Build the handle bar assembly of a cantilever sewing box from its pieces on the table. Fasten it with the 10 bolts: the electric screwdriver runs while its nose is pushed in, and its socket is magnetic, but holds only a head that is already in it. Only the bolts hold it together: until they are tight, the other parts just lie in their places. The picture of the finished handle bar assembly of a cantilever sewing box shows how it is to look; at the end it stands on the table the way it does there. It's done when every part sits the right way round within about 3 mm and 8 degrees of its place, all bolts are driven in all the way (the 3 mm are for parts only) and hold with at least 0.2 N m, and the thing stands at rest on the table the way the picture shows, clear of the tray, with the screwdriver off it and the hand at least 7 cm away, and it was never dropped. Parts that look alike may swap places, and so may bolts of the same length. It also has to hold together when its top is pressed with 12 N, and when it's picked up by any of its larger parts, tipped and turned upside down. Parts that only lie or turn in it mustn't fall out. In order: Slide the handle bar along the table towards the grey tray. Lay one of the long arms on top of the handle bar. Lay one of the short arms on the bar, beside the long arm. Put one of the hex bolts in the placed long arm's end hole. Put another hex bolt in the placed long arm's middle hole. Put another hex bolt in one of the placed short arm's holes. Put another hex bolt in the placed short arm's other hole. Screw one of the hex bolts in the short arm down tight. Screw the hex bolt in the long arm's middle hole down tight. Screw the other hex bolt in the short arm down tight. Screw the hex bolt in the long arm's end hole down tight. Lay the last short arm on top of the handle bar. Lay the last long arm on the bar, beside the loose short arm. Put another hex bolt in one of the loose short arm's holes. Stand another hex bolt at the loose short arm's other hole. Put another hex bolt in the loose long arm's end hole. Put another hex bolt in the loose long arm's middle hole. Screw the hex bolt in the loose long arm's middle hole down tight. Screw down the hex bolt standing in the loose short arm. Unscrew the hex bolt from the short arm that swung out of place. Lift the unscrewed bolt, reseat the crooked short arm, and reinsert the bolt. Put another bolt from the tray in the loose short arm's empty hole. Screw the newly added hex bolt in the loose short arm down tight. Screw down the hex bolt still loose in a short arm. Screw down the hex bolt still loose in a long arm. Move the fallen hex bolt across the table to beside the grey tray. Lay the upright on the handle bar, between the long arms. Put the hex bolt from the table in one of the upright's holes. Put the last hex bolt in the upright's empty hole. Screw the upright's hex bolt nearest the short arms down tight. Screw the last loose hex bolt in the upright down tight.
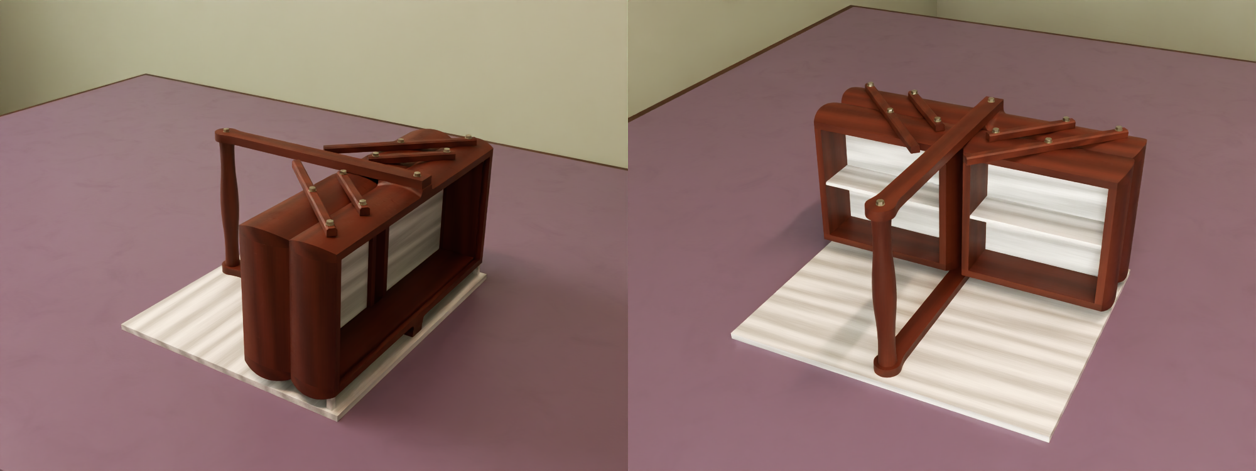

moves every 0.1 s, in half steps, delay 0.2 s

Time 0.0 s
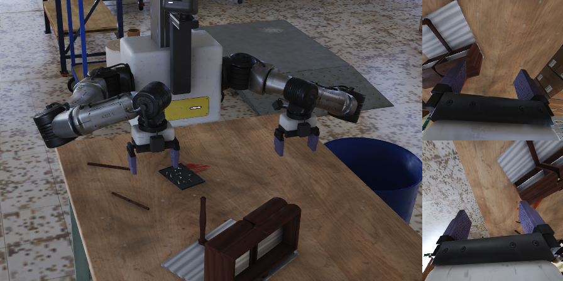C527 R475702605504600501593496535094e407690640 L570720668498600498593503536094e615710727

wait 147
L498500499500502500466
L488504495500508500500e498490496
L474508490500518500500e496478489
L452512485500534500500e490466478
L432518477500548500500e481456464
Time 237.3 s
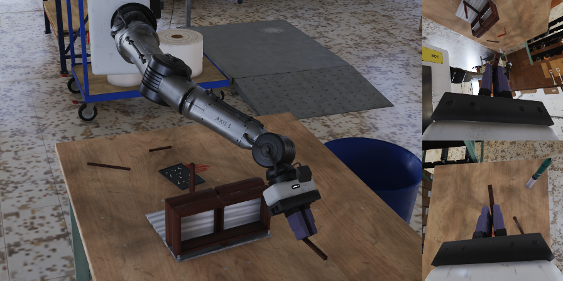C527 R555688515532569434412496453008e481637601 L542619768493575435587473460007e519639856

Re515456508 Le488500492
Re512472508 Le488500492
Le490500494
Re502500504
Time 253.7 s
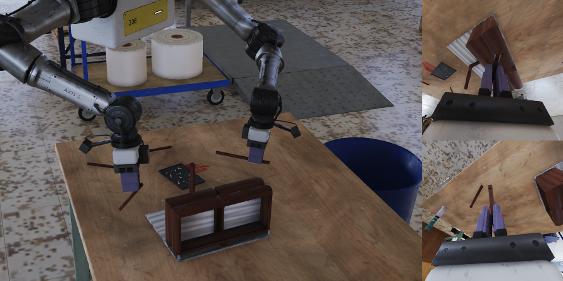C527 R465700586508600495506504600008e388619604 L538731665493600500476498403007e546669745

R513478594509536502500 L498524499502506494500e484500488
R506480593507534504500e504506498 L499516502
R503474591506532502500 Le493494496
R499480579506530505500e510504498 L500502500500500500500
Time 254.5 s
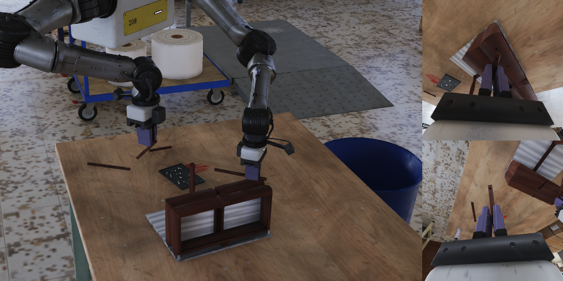C527 R470690623504600502552496585008e392618603 L538740664499600503469503405007e542671743

Le496492499
Re497508500
hold
hold
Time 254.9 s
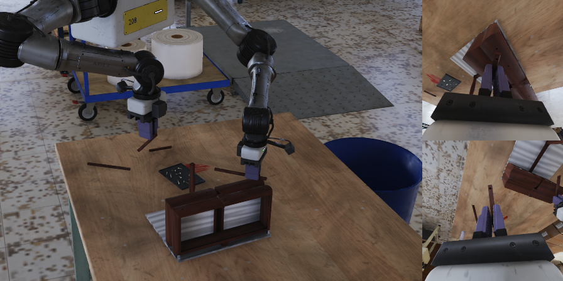C527 R469690625503600503554496584008e393618603 L538740665499600503470503405007e542670743

hold
hold
hold
hold
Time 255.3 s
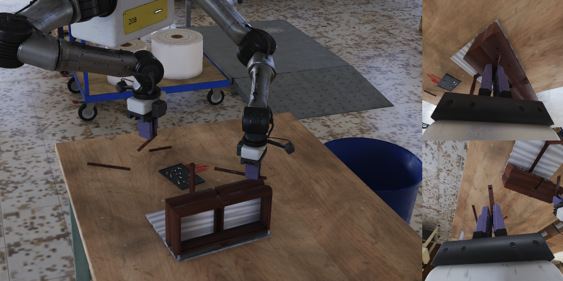C527 R469690625503600503554496584008e392619603 L538740665499600503470503405007e542671743

hold
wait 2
L498508499
L500520497
L498528499500502500500
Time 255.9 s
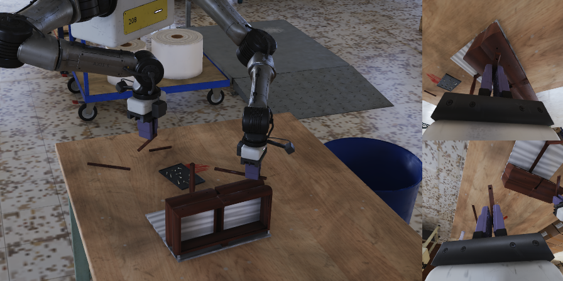C527 R469690625503600503554496584008e392619603 L538740665499600503470503405007e542671743

L500530500
L500526500
L498516499
L500510500
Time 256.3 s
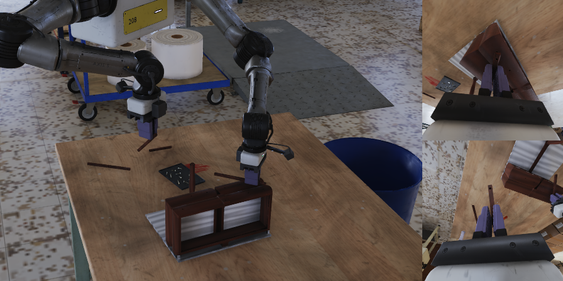C527 R469690625503600503554496584008e392619603 L538747664499600503469503405007e539673741

L501508498
hold
hold
hold
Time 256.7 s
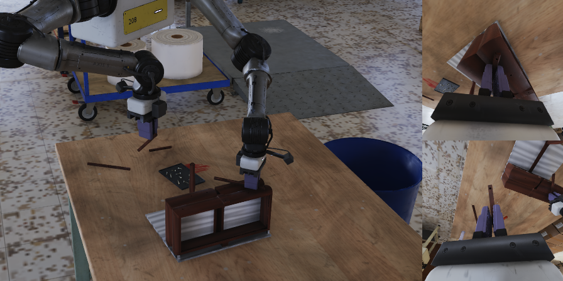C527 R469690625503600503554496584008e392619603 L538748664499600503469503405007e538674741

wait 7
L500502500500500500514
L500502500500500500513
hold
hold
hold
hold
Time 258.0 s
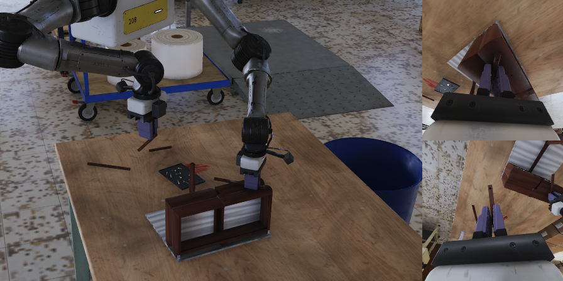C527 R470690625503600503554496584008e392619603 L538748665500600503469503405020e538674741

hold
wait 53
R504498501501496498500 L498496499
R512494508503488497500 L498486499
R525486517505478494500 L500466500
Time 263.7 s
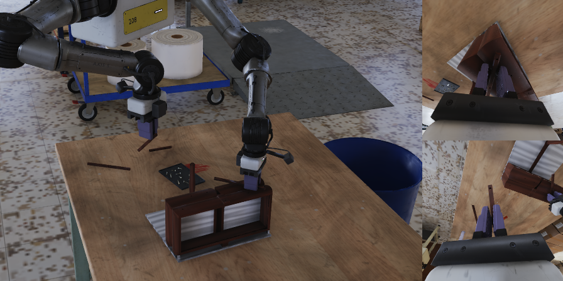C527 R470690625503600503554496584008e392619603 L538748665500600503469503405020e538674741

R546476530511462488500 L502444501498502496500
R560468537513450485500 L502430507492506491512
R564466543515444483500 L502422515480512480500
R564464548516442482500 L506416524471518469500
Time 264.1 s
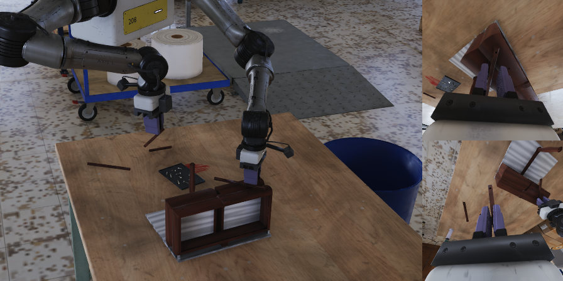C527 R477686630508599510534488593008e398617601 L537739664502600502468502405020e544670745

R564464548514442481500e552484495 L505408528465522464500
R565462547514442481500 L503402530462524461500
R565462547516442482500 L503398530459524459500
R564464548516442482500 L502400531459524459500
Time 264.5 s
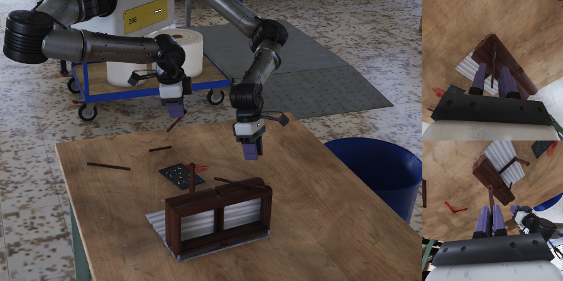C527 R492676642514595527483475595008e410614600 L538718671526593474452489413032e557663759

R562464547516442479500 L498402530461524460500
R562464547514442481500e567496506 L496400529461524460500
R564464546516442482500 L495398530459524459500
R565462544516442482500 L496394531460526457500
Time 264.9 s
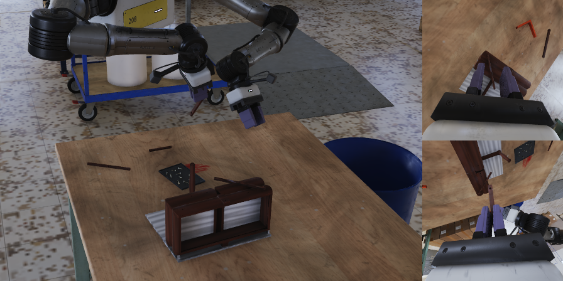C527 R505668653511589544441470575008e424614601 L538697678544569442433482428032e564657773

R565464544514442481500 L498394530460526457500
R562464544514442481500 L496398529459524459500e514472560
R561466546516442482500 L493404529462522461500
R560466547516442482500e587508531 L493414526467520465500
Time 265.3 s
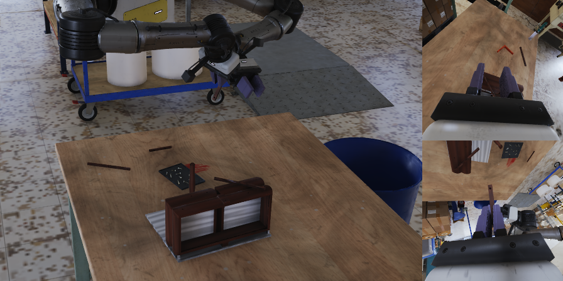C527 R516661661502583555414473544008e441616604 L538677684547538421418486444032e568651786

R560464547514442481500 L496430523473518471500
R559464544514444481500 L495450517479514479500
R555468540513448482500 L497468513486508485500
R549470535512454484500 L499482507492504491500
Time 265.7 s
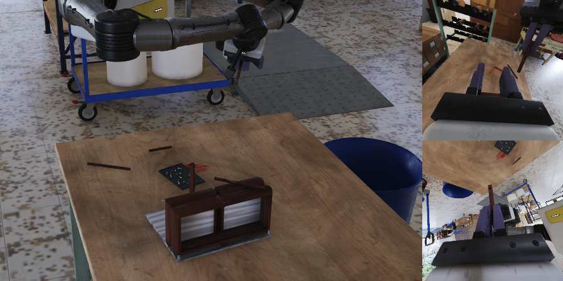C527 R529653671487577562401484500008e461618612 L537660689541508409409495459032e569647796

R539476529511462488500e559496542
R530484521507472492500
R518488513504482493500
R508494507503490497500
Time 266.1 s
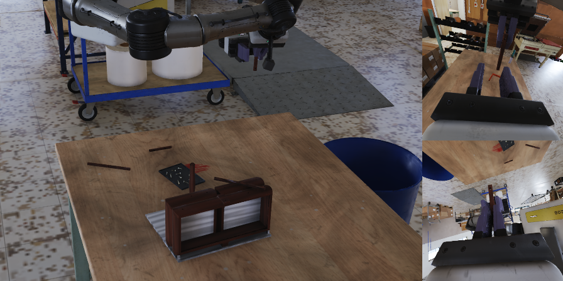C527 R538647677475574563406495467008e474618621 L537657690538502408408499462032e569646798

R503498503
R503500500500500500500 L500498500
R500500500
hold
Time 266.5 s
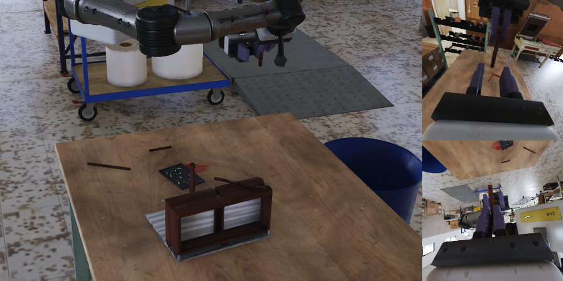C527 R540646678472573562408498461008e476618623 L537657690538502408408499461032e569647798

hold
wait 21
L501500496
L505500488
L509500478
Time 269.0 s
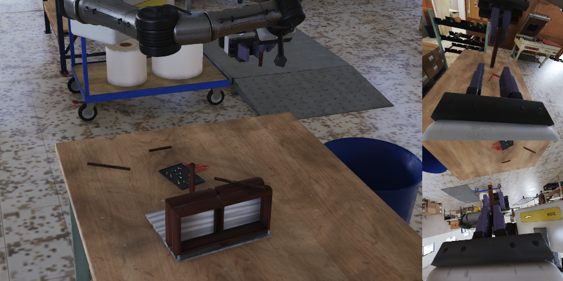C527 R540646678472574562408498461008e476618622 L537657690539502408408499461032e569647798

L511500470
L512498465
L511498467
L508500473
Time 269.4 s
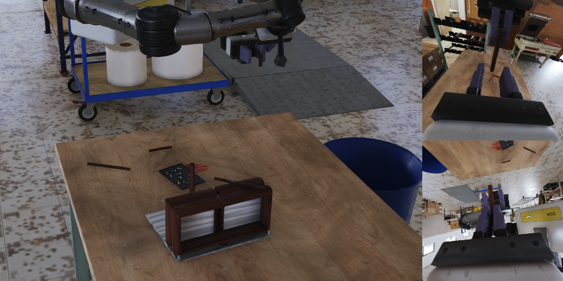C527 R540646678472574562408498461008e476618622 L539657685538502408408499461032e569646793

L507502483
L505502491
hold
hold
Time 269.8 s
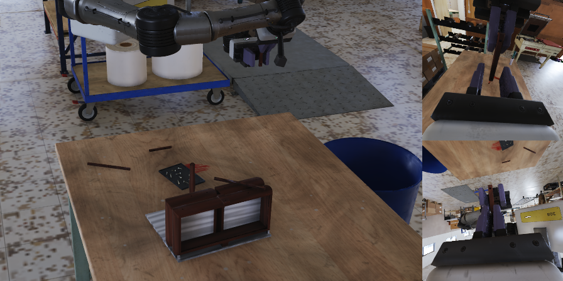C527 R540646678472574562408498461008e476618622 L541657680539502408408499461032e569646790

L500500500499500502468
L500500500
L500500500500500500500
hold
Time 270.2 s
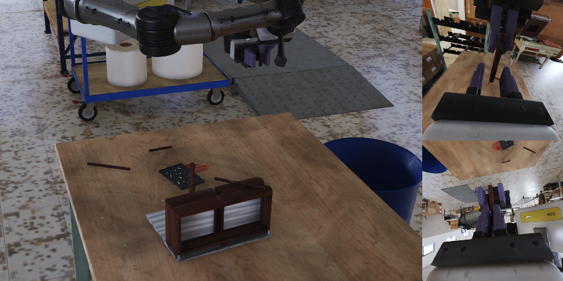C527 R540646678472574562408498461008e476618622 L541657679539501408408498461032e569647790

hold
hold
hold
L500500500
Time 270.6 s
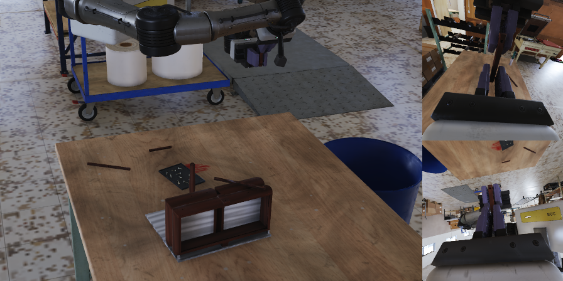C527 R540646678472574562408498461008e476618622 L541657679538501408408498462008e569646790

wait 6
R500500500500500500523
hold
hold
hold
hold
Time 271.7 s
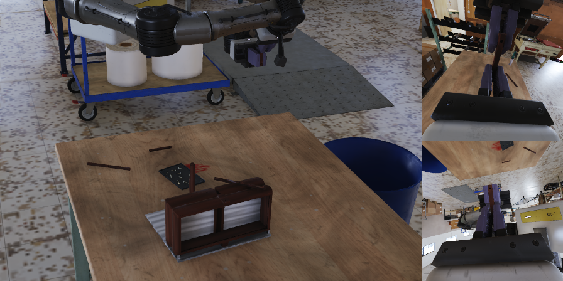C527 R540646678472574562408498461013e476618622 L541657679538501408408498461008e569646790

hold
hold
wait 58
R501496496
R504488490
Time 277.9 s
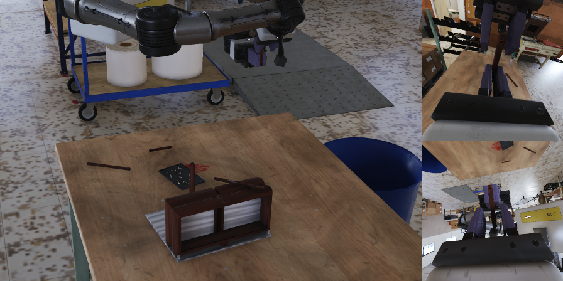C527 R540646678472574562408498461031e476618622 L541657679539501408408498461008e569646790

R509476481 L498504499502498501500
R512464471 L497512497505498504500
R511460467 L494542489515492516500
R511464470 L489578482529482531500
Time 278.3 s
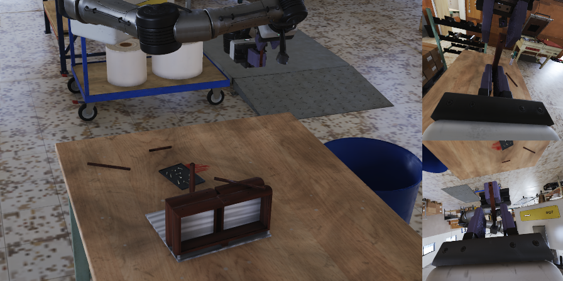C527 R542640673472573562408498461031e476616623 L540659679540505408408497460008e569647789

R507474477 L481600476538476539500e487522433
R505482486 L481604476539476540500
R504490493 L481602476539476540500
L479604476539476540500
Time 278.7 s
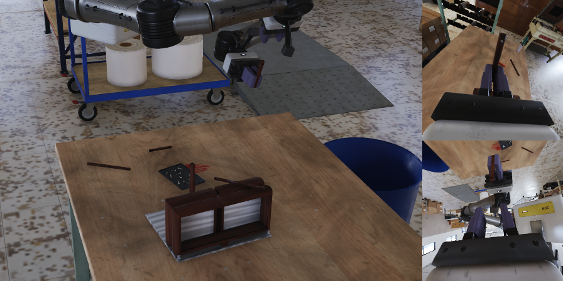C527 R543634669472574562408498461031e477613624 L536680674548541422419485443008e566652777

L476602476538478539500
L475602480538478539500
L476602482539478540500
L479602479539476540500
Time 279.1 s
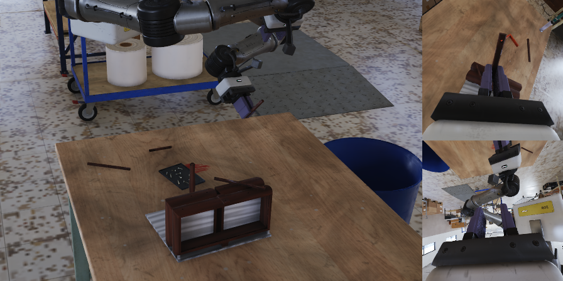C527 R543634669472574562408498461031e477612624 L531702669542574447436483425008e559660763

L477600477538476539500
L473596479538478539500
L473592482536478537500
L473586482535478536500
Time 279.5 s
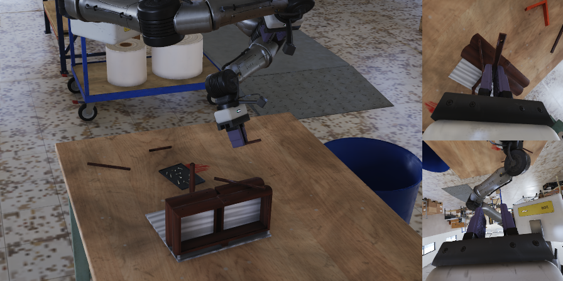C527 R543634669472574562408498461031e477612624 L526723664523595478454491411008e549667751

L477572487529482531500
L482556490521486524500
L488540495515490516500
L493524496509494511500
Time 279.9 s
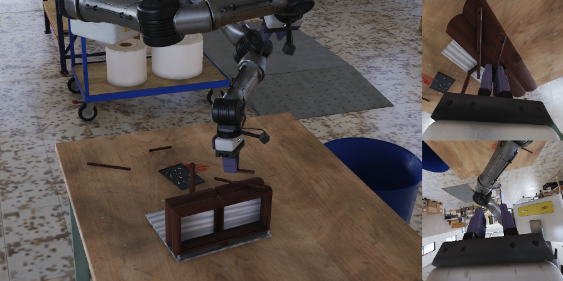C527 R543634669472574562408498461031e477612624 L521738661503600500467501406008e538673741

L496512499506498505500
hold
hold
hold
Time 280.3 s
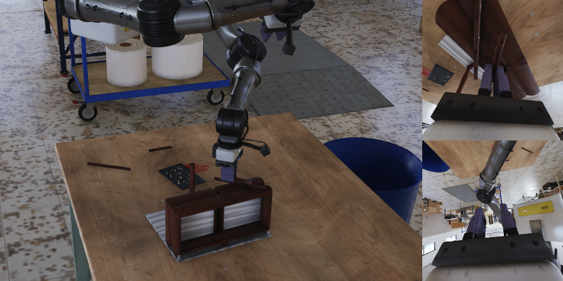C527 R543634669472574562408498461031e477612624 L520740661500600504469503405008e534674738

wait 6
L500502500
L500512500
L500524500
L502532501
L502532501
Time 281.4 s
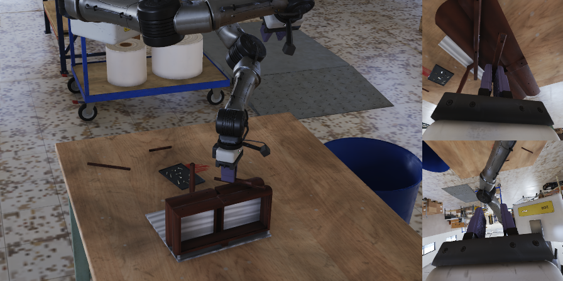C527 R543634669472574562408498461031e477612624 L520742661500600504469504405008e533674738

L502522501
L500512500
L500508500
L497508500
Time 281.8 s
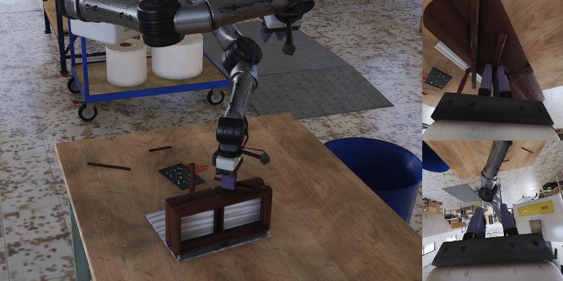C527 R543634669472574562408498461031e477612624 L521748661500600504469503405008e531676738

hold
hold
hold
hold
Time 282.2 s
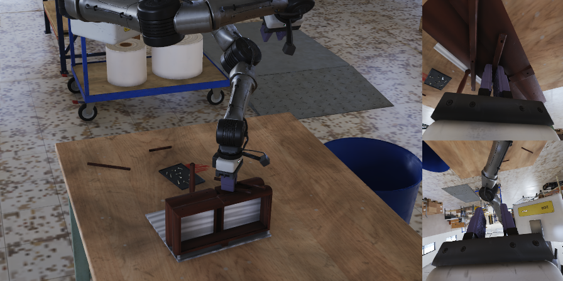C527 R543634669472574562408498461031e477612624 L521748661500600504468503405008e530676738

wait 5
L500502500500500500515
L500502500500500500512
hold
hold
L498502499
hold
hold
hold
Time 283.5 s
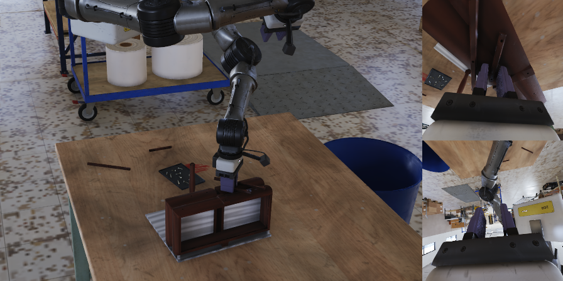C527 R543634669472574562408498461031e477612624 L521748661500600504468503405020e530676738

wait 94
L500498500
L500486500
L499468502
R500500500 L498452506498498499500
L491450519498494499490
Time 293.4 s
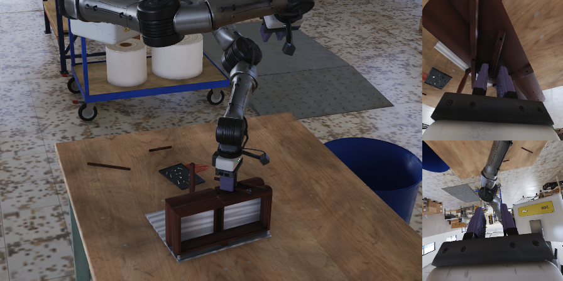C527 R543634669472574562408498461031e477612624 L520744661500600503469503405020e532676738

L479468545501488498500
L468488570503482497500
L457500588501476496500
L453506592501474496500e518526567
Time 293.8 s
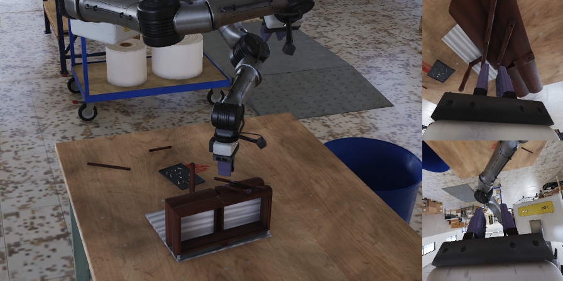C527 R543634669472574562408498461031e477612624 L515737672502600504479504402010e539676747

L455508591503476497500
L457512588503476497500
L456520589501476498500
L456524589500476500500
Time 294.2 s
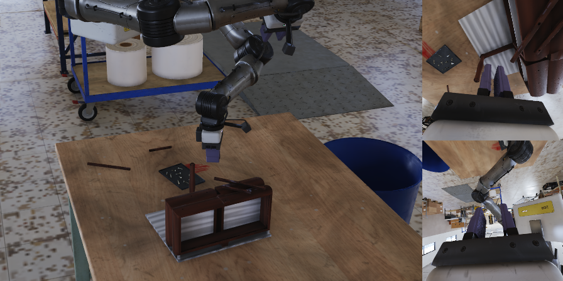C527 R543634669472574562408498461031e477612624 L507739689504600505495505400010e542682761

L457528588500476500500
L457534588500474500500
L459542586500474503500
L457546585499476504500
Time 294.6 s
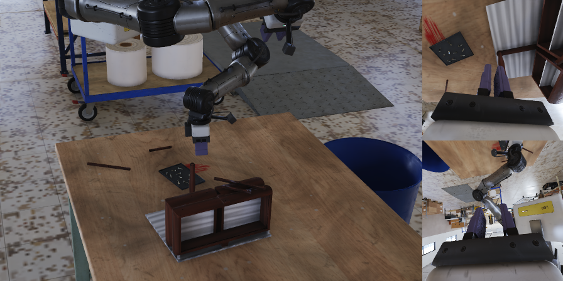C527 R543634669472574562408498461031e477612624 L498745708504600505514504401010e539690777

L457548585497476503500
L457548582497476503500
L461544578499478504500
L465540567499480504500
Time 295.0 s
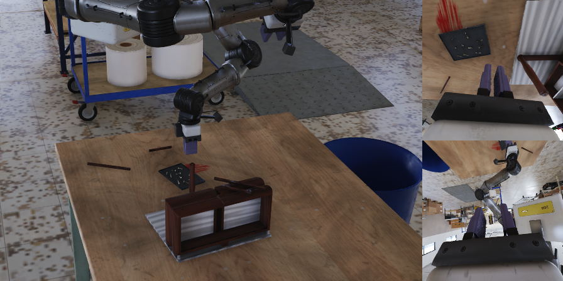C527 R543634669472574562408498461031e477612624 L489755726501600504532503405010e533696793

L469532556499484502500
L476524543499488502500
L485516526499492502500
L492510515
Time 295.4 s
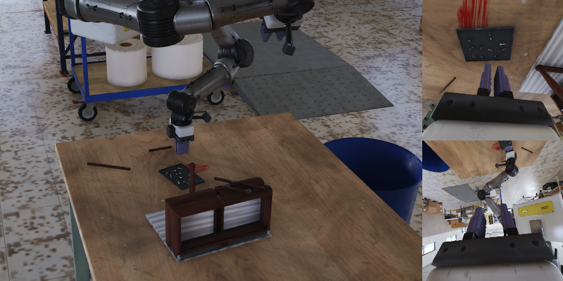C527 R543634669472574562408498461031e477612624 L482763740498600502544503410010e528698805

L496504505
hold
L500500500
hold
hold
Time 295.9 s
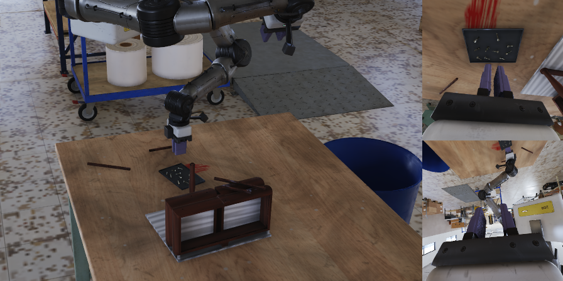C527 R543634669472574562408498461031e477612624 L481764741498600502545503411010e527698806

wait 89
L497504503500504500500
L493510505500510500500
L488520511500522500500
L480528517500538500500
L475536526500548500500
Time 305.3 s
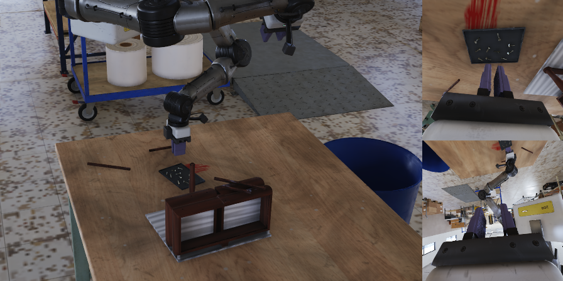C527 R543634669472574562408498461031e477612624 L479766742498600502537503407010e527698806

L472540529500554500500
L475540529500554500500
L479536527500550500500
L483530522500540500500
